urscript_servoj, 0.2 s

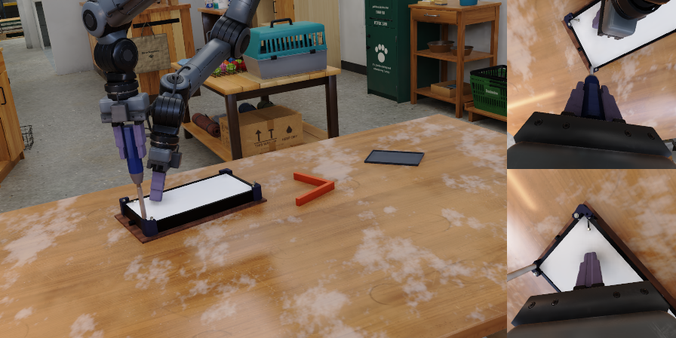R joints 27 2 -56 62 -23 -58 -86, 490 48 49, 30 10 -95, -26 -95 -18, 0. L joints 81 24 -108 78 -68 -4 -146, 527 164 204, 0 1 -100, -94 33 0, 30. Torso joints 577. Base. Camera 535 1400 583, -20 -92 -35, -96 24 -10
servoj([0.4672, 0.0280, -0.9701, 1.0743, -0.4064, -1.0198, -1.5016]) # right
rq_move(255) # right
servoj([1.4173, 0.4257, -1.8815, 1.3535, -1.1809, -0.0657, -2.5428]) # left
rq_move(174) # left
set_torso([0.577])
set_base([0.000, 0.000, 0.0000])

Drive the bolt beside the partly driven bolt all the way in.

servoj([0.4679, 0.0291, -0.9775, 1.0683, -0.3970, -1.0131, -1.5020]) # right
rq_move(249) # right
servoj([1.4130, 0.4264, -1.8841, 1.3544, -1.1762, -0.0703, -2.5428]) # left
rq_move(255) # left
